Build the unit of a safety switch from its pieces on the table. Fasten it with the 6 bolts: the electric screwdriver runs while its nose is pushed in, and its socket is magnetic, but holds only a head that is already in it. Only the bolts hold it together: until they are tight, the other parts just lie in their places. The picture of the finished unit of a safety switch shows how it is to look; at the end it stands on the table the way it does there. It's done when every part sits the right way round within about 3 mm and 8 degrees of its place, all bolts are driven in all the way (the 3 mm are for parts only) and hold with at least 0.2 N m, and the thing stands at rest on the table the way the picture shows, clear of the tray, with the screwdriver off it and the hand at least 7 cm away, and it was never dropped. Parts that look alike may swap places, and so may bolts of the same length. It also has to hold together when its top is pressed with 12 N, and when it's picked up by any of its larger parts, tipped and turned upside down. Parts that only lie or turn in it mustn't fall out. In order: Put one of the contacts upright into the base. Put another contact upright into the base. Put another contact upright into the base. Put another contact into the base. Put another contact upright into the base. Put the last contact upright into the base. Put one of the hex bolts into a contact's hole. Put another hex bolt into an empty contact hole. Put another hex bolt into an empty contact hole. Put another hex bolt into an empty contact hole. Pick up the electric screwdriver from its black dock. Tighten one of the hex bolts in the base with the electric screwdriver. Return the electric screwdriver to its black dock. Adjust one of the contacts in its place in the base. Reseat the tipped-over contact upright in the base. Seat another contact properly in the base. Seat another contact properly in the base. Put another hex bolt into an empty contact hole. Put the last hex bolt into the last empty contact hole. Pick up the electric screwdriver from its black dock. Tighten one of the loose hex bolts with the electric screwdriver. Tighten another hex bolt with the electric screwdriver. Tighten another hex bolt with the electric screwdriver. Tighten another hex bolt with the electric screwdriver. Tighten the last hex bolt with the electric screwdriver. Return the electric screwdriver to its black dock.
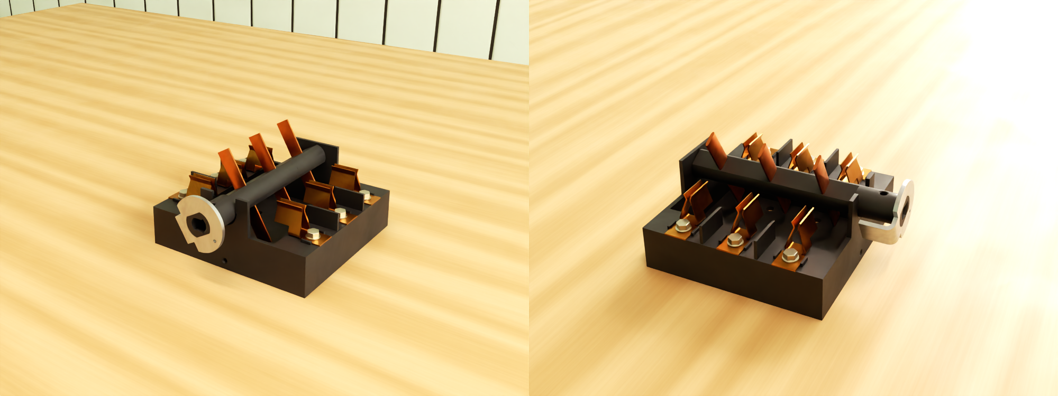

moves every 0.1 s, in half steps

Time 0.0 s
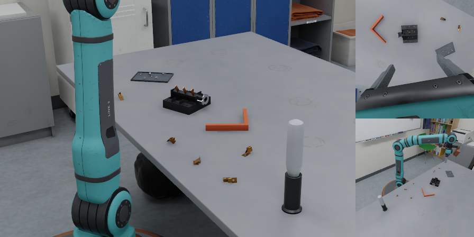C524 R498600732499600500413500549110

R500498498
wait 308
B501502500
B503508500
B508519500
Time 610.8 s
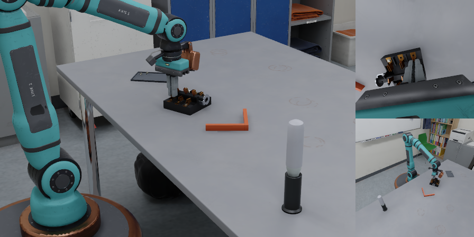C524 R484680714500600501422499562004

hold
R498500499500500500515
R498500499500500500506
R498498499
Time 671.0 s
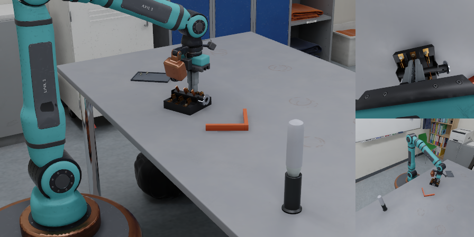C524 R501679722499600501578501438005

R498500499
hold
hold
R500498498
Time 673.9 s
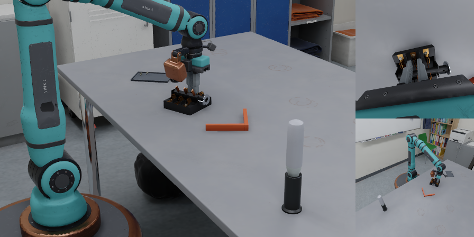C524 R501680722499600500578501438009

hold
hold
hold
hold
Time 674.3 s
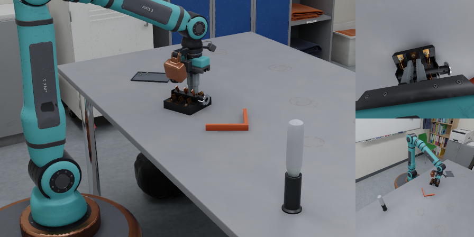C524 R501680722499600500578501438009

hold
hold
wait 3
R500494498
R500492500
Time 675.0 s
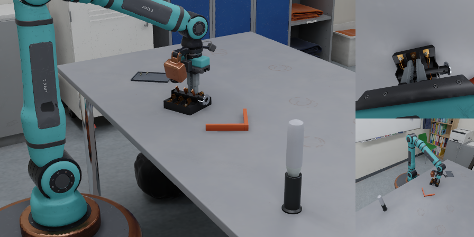C524 R502680722499600500578501438009

R500484500
R498478500
R498476500
R498482500500502500500
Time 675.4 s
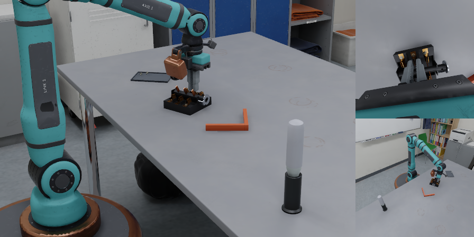C524 R502677722499600500578501438009

R498490500
hold
hold
hold
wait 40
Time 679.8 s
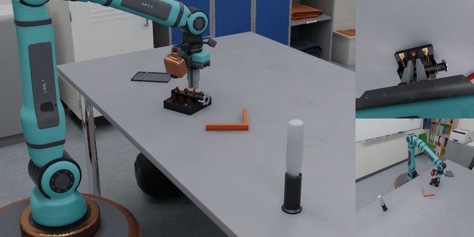C524 R502676722499600500578501437009

R498498499500500500505
R498502499
R497508497
R497514497
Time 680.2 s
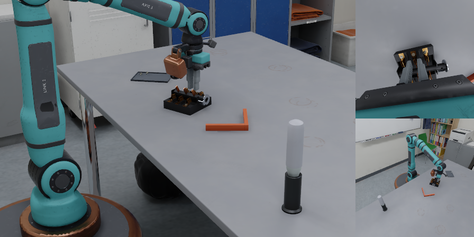C524 R502677722499600500578501437014

R497516497
R498512499
R500506498500500500503
hold
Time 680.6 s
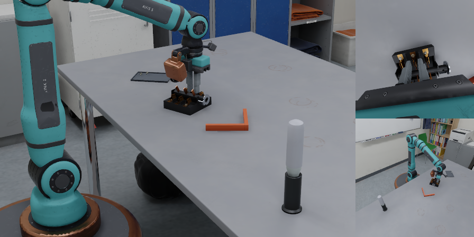C524 R502680722499600500578501437017

R498498500500500500497
R498498500
R498498500501500498497
hold
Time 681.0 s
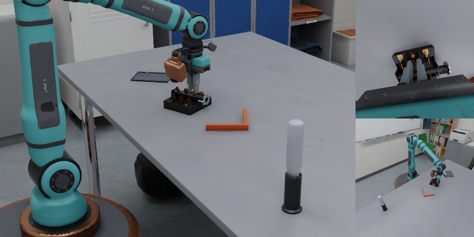C524 R502680722499600501578501437011

R498498499500500500497
R498498499500500500500
R498498499500500500497
hold
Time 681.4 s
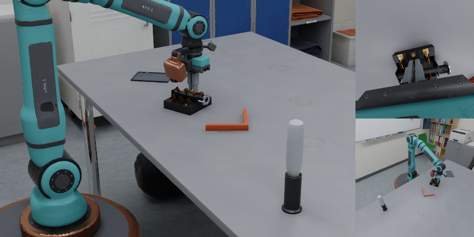C524 R502680722499600501578501437004

hold
hold
hold
R500498500500500500507
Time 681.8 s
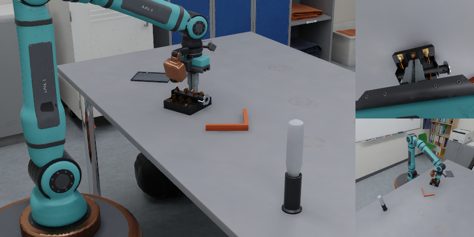C524 R502680722499600501578501437004

hold
hold
hold
hold
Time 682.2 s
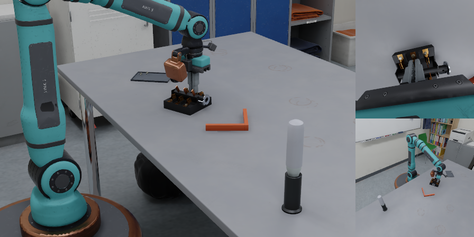C524 R502680722499600501578501437005

hold
hold
hold
hold
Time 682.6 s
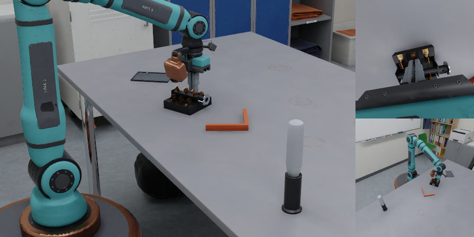C524 R502680722499600501578501437005

hold
hold
hold
R498498499
R498496499
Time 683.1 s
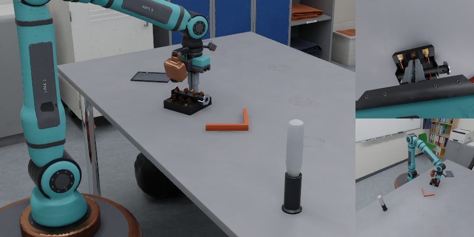C524 R502680722499600501578501437005

R498494499
R498492500
R499490502
R499490502
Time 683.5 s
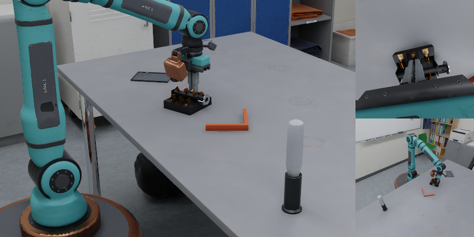C524 R502679722499600501578501437005

R500492502
hold
R498496500
hold
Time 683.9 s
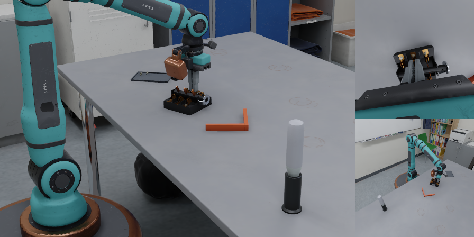C524 R502678722499600501578501437005

hold
hold
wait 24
R498500499
hold
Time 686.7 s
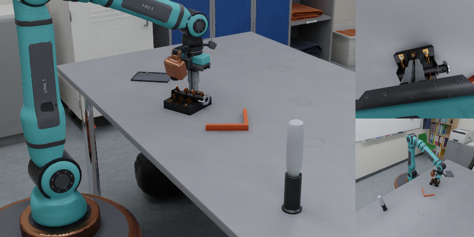C524 R502678722499600501578501437005

hold
R498500499
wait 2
R500498498
hold
